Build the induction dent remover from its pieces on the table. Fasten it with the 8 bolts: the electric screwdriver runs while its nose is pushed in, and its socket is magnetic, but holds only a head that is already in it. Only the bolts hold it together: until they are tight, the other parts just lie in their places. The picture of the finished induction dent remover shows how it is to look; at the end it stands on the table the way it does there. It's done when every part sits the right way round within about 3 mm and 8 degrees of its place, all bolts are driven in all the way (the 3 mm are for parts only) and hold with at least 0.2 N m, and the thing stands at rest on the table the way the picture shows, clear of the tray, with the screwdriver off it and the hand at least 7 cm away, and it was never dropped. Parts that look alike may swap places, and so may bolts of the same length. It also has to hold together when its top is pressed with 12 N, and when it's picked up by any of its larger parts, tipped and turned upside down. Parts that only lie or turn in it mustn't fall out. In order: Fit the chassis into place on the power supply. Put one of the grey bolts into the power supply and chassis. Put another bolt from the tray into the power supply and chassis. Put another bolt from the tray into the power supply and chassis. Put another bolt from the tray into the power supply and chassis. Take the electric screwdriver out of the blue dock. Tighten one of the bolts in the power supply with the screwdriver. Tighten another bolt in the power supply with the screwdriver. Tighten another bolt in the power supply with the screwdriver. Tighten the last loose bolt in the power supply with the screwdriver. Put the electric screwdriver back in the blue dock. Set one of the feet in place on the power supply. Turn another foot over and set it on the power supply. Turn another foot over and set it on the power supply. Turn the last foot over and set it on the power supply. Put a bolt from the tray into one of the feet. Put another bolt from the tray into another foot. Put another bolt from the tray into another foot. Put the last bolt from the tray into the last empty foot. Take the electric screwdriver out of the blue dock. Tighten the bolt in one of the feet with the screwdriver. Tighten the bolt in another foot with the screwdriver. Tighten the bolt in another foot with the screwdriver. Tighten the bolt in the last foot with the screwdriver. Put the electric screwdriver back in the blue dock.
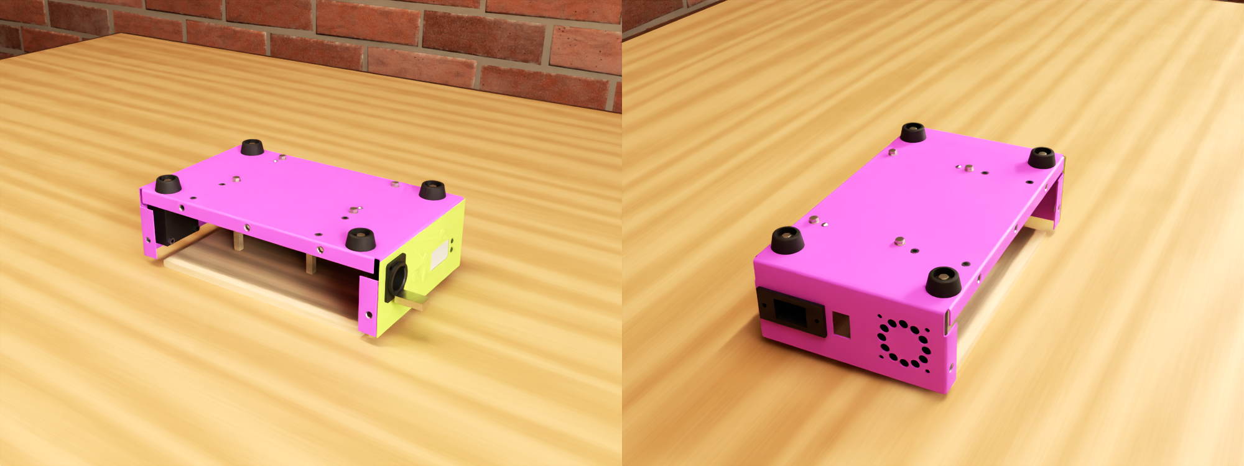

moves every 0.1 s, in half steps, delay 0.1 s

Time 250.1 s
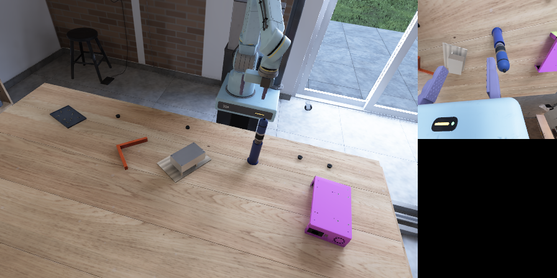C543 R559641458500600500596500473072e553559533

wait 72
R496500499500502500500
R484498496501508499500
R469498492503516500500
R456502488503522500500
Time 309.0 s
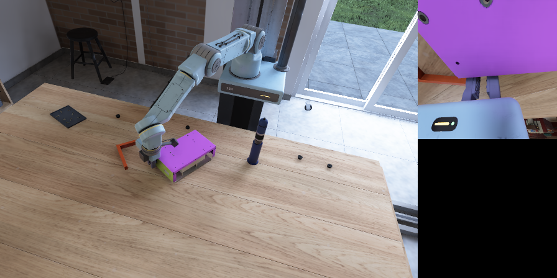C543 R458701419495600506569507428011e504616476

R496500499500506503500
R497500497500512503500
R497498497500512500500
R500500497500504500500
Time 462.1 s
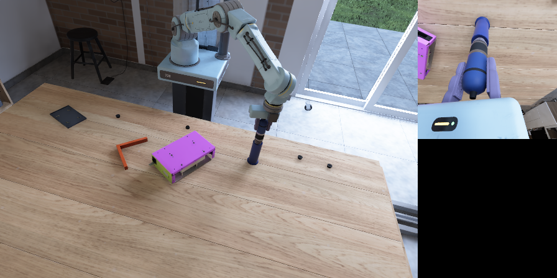C543 R565663439500600500600500500034e523584503

hold
hold
R499502501500500500515
R499502501500500500510
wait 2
R500500500
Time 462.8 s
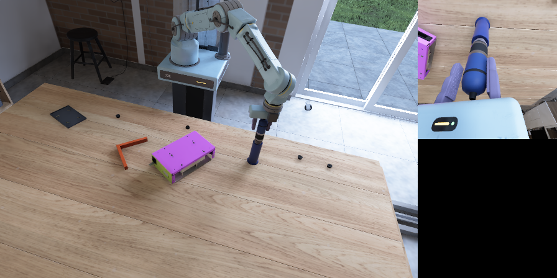C543 R565663439500600499600500500044e523584503

R503498500
R506488500
R504470499
R501458499
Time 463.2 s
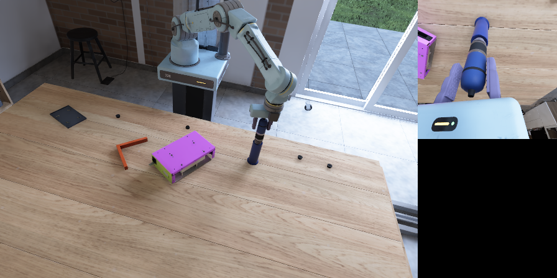C543 R566660439500600500600500499044e523584503

R500454500
R500456503
R501454501
R500462500
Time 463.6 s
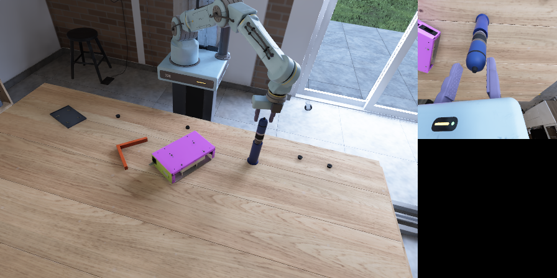C543 R566650439500600499600500499044e522580505

R500482500
hold
hold
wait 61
R496494501500498500500
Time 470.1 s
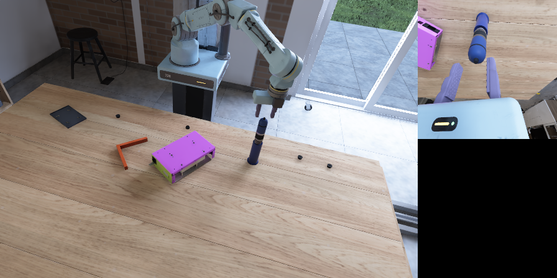C543 R566648439500600499600500499044e522579506

R489484509501494501500
R475480517501486501500
R464486526500476500500
R450494535501468499500
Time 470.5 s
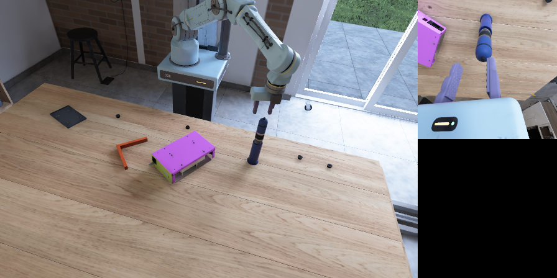C543 R562645441499600500600501507044e520575507

R441500543503462500500
R432506551501456501500
R426510554501454501483
R422518555504452501500
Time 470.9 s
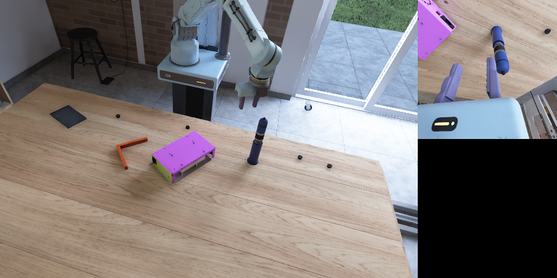C543 R549646451499600500593501537043e510562512

R420524557504450501500
R423528556501450501500
R426532554501452501500
R426538554501452501500
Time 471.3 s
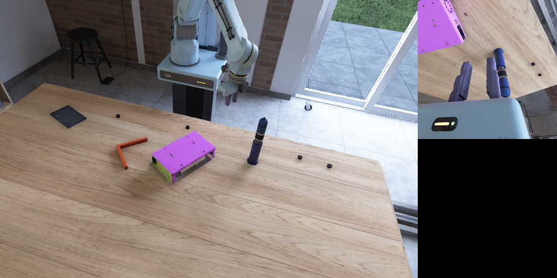C543 R532651463497600502573501568027e497553517

R426540554501454501500
R427544552500456503500
R429550551500456503500
R432556548503458503500
